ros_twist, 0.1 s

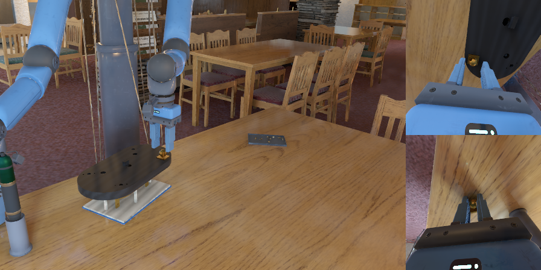R 570 -490 14, 15 -9 -98, 53 85 0, 20. L 567 -44 141, 0 0 -100, -82 -58 0, 38. Base. Camera 1478 -372 573, -83 41 -38, 43 90 3

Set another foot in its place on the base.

right_twist: {linear: {x: 0.000, y: 0.000, z: 0.000}, angular: {x: 0.00, y: 0.00, z: 0.00}}
right_gripper: {position: 0.000}
left_twist: {linear: {x: 0.002, y: 0.002, z: -0.060}, angular: {x: 0.00, y: 0.01, z: 0.05}}
left_gripper: {position: 0.032}
cmd_vel: {linear: {x: 0.000, y: 0.000}, angular: {z: 0.00}}
